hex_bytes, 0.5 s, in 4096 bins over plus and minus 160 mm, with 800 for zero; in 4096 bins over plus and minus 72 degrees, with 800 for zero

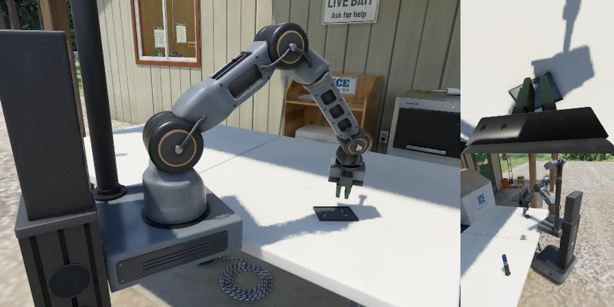R 346 417 866, 6 96 26, 95 2 -30, 14. Base. Camera 475, 0 32 95, 100 0 0

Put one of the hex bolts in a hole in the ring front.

81080088A81782274BDD8800800800
